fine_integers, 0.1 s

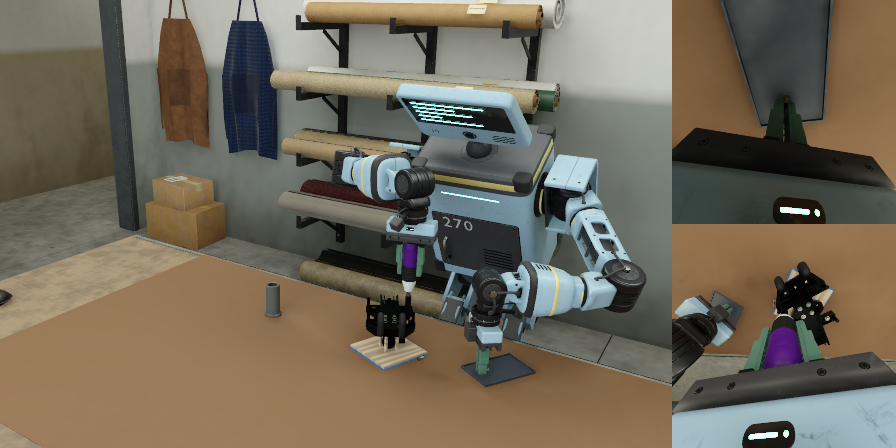R 557 13 238, 2 1 -100, 26 -97 0, 34. L 514 194 15, 0 0 -100, 79 61 0, 4. Base. Camera 1863 639 822, -80 -51 -31, -54 84 2
55732,1343,23758,-31093,-4097,-383,3419,51432,19362,1523,-13805,-28204,-69,405,0,0,0

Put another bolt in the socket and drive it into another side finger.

55707,1352,23869,-31090,-4095,-389,24,51419,19353,1533,-13806,-28212,-77,33,0,-6,0
